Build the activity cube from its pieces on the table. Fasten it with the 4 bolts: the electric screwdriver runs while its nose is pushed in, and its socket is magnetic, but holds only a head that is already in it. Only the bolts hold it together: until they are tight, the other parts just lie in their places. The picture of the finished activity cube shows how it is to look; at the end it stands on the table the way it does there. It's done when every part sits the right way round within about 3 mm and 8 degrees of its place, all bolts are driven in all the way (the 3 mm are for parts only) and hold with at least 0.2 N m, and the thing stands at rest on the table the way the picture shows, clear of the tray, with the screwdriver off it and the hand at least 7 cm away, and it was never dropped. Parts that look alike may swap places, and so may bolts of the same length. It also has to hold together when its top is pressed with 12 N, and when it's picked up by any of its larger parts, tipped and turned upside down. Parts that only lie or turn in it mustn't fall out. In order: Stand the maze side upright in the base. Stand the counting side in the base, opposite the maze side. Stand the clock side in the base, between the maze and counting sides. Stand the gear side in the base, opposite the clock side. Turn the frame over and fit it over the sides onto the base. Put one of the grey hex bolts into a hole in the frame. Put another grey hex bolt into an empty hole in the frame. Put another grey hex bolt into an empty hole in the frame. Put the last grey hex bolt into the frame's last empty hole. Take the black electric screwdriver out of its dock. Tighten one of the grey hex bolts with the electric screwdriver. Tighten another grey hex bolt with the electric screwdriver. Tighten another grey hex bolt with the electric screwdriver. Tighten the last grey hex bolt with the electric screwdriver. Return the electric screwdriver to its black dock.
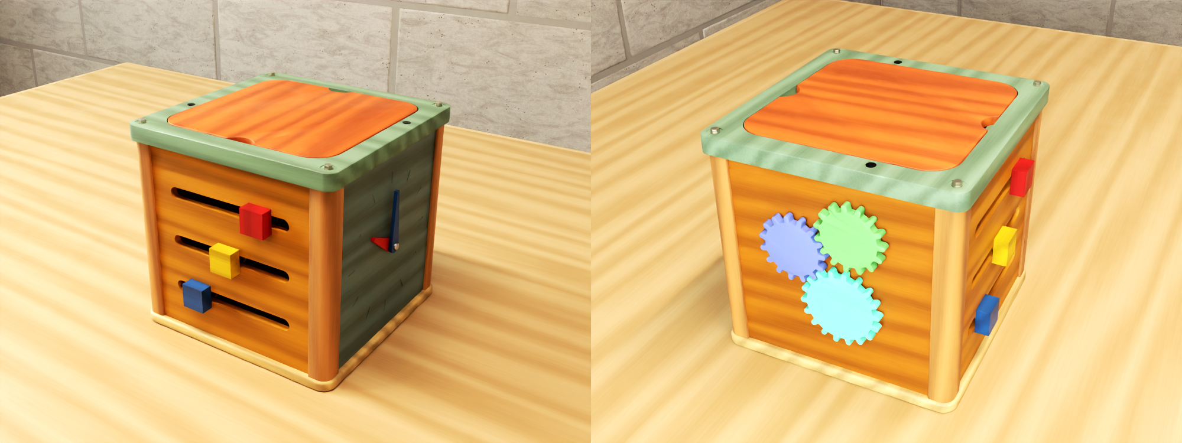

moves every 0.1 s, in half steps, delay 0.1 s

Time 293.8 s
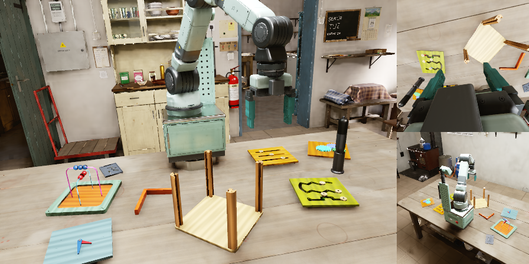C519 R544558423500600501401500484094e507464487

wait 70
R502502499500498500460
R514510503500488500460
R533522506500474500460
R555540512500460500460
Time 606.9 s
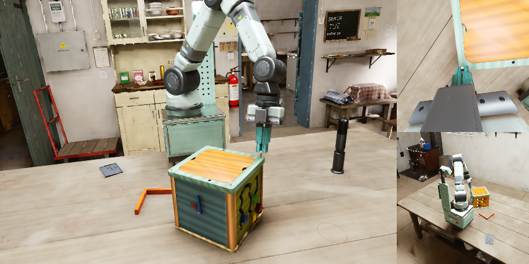C519 R541582432488597479414500551006e522466496

hold
hold
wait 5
R497502499
R499502498
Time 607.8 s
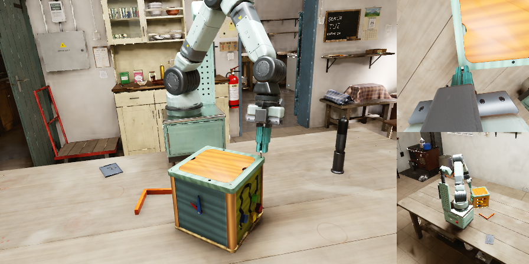C519 R541581432488597479414500551006e522466496

hold
hold
R500502500497500503500
R501504502490500506500
R502504504481500512500
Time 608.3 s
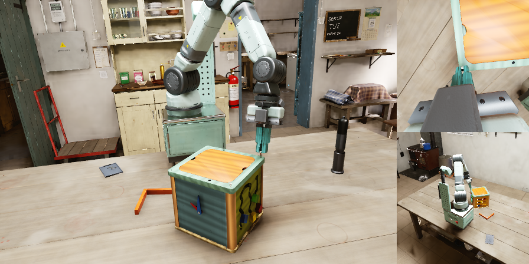C519 R541582432487597478414500551006e523467496

R502504504477500513500
R503502503477500513500
R503502503479500513500
R503502503483500511500
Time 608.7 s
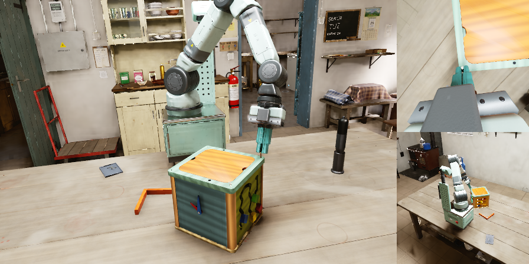C519 R541583433479591465414500551006e532469504

R503502503486500508500
R503502501491500504500
R501502502494500502500
R501502502496500502500
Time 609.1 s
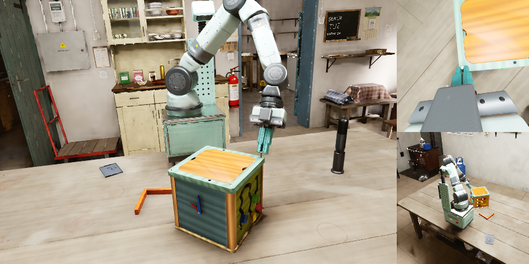C519 R541583433473585455414500551006e540472512

hold
hold
hold
hold
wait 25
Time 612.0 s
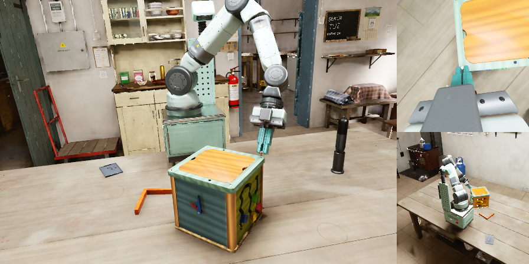C519 R541583433472584454414500551006e541473513

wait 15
R502500499500500500514
R502500499500500500510
hold
hold
R496494500502500499500
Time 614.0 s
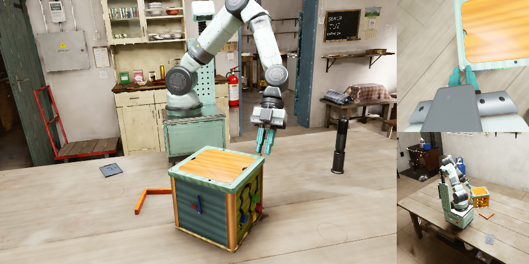C519 R542583433472584454414500551016e541473513

R488476498504502500500
R475460491505506502508
R449458480508510503500
R423462471512514502500
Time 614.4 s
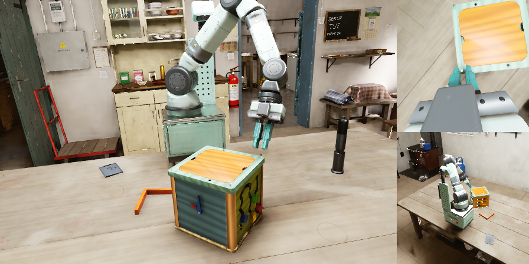C519 R538578432471585457416498554023e537470512

R407468469513514501500
R399476470513514501500
R400486476512514502500
R394490478511514500500
